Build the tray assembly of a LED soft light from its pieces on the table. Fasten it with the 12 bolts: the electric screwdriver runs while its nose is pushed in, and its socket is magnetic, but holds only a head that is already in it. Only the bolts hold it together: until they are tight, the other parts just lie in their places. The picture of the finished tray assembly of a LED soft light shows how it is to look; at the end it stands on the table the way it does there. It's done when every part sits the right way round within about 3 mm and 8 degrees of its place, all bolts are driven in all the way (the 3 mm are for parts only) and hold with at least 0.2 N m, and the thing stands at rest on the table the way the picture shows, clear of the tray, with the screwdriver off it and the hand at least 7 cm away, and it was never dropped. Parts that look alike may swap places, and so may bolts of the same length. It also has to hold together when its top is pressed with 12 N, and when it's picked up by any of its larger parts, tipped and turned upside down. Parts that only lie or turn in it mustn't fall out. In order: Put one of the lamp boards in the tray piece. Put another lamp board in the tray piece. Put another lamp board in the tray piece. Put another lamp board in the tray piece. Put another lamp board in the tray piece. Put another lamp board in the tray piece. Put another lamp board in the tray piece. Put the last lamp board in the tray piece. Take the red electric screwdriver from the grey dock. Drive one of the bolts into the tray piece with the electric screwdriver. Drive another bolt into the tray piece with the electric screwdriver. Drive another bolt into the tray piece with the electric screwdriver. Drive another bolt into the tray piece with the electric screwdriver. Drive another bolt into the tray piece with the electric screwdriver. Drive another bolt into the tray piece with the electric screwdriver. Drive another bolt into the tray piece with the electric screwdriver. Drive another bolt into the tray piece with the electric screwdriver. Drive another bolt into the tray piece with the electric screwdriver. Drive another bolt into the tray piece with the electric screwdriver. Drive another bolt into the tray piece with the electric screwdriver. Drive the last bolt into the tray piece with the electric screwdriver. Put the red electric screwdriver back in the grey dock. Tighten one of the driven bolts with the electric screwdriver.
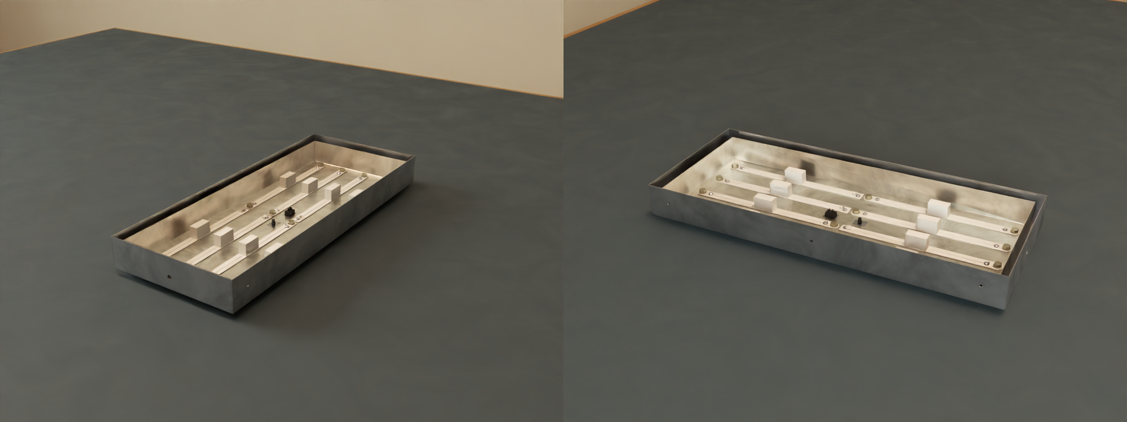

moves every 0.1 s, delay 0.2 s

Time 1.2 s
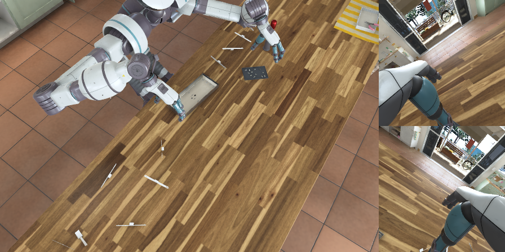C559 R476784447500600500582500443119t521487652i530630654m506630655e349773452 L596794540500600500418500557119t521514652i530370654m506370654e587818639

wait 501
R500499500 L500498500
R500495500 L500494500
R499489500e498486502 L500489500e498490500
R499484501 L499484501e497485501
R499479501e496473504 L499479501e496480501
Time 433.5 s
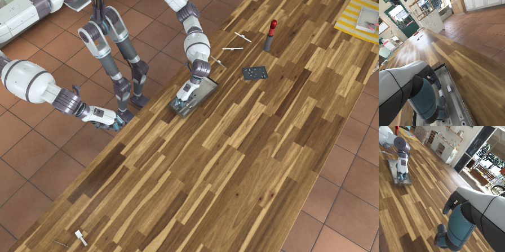C559 R411798428500600500600500492017t525532633i526585635m509555593e288720480 L491866511500600500564500577013t525465632i526418634m508446587e496812639

Li500498501
hold
L500499501
L500493501
L501485501
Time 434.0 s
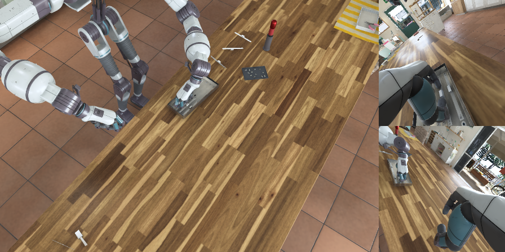C559 R411798428500600500600500492017t525532633i526585635m509555593e288719480 L491866511500600500564500577017t524468633i526416635m508446593e496812639

L504473505
L510468513
L519474526500498500500
L526485537500496501500
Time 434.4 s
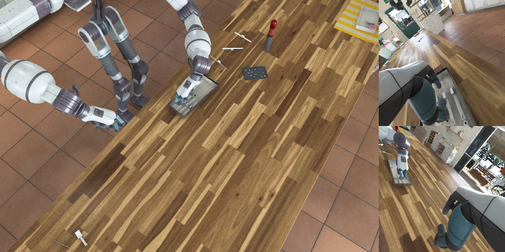C559 R411798428500600500600500492017t525532633i526585635m509555593e288720480 L492858513500600500564500577017t524468633i526415636m508446593e497811640

L530492543501494501500
L531492543501492501500
L530495543501490500500
L530497543500487500500
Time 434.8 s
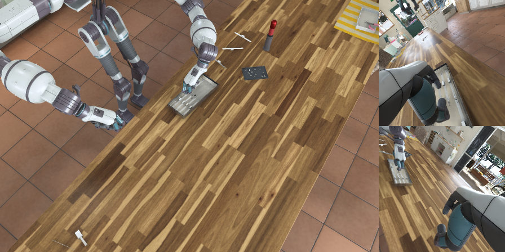C559 R411798428501600500600499492017t525532633i526585635m509555593e288720480 L503851528500600500559500581018t524468633i526415636m508446593e503809654

L530498542500485500500
L529498542500484501500
L529499541500483501500
L530499541501482500500
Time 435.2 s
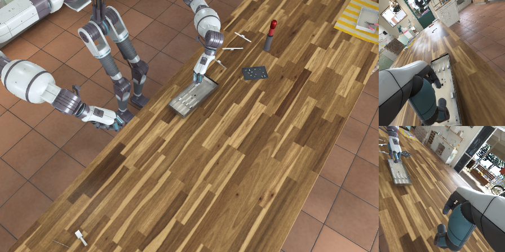C559 R411798428501600500600499492017t525532633i526585635m509555593e288719480 L515850546500600500542500591018t524468633i526415636m508446593e504808673

L531500541501482500500
L531500542500482500500
L531500543500482500500
L531500543500482499500
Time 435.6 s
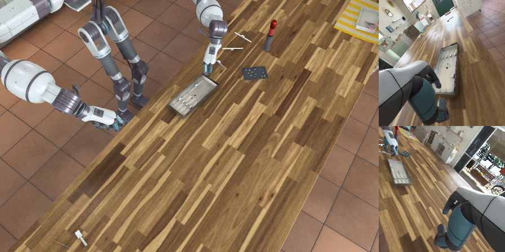C559 R411798428501600500600499492017t525532633i526585635m509555593e288719480 L528849563499600500518500598018t524468633i526415636m508446593e502805692

L531500543500482499500
L530500543500482500500
L529500543500483500500
L529501543501482500500
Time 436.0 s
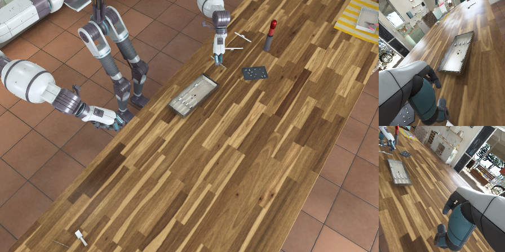C559 R411798428501600500600499492017t525532633i526585635m509555593e288719480 L541849581499600499491501600018t524468633i526415636m508446593e499801709

L529502543501482500500
L530501542500482499500
L530501542500482499500
L529501543500482500500
